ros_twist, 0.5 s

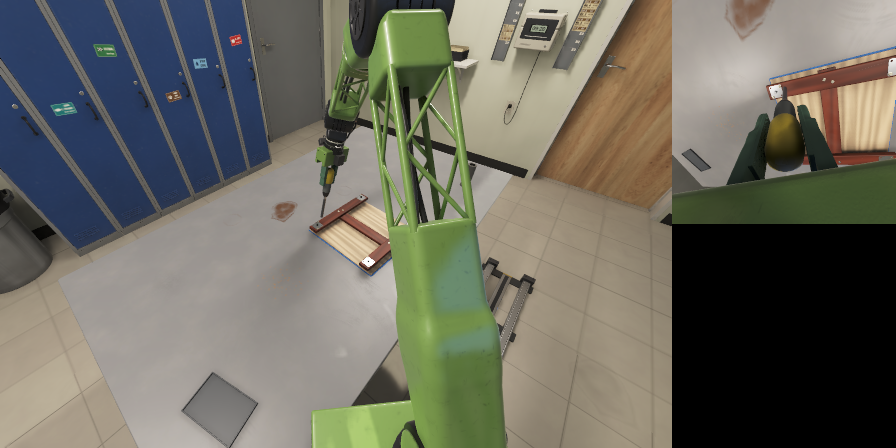R 854 148 197, -7 20 -98, 62 -76 -20, 34. Base. Head -5 42. Camera 23 187 748, 74 -7 -67, -9 -100 0

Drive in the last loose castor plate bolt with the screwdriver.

twist: {linear: {x: -0.006, y: 0.018, z: -0.001}, angular: {x: -0.02, y: 0.00, z: 0.00}}
gripper: {position: 0.022}
cmd_vel: {linear: {x: 0.000, y: 0.000}, angular: {z: 0.000}}
head: {pan: 0.00, tilt: 0.00}
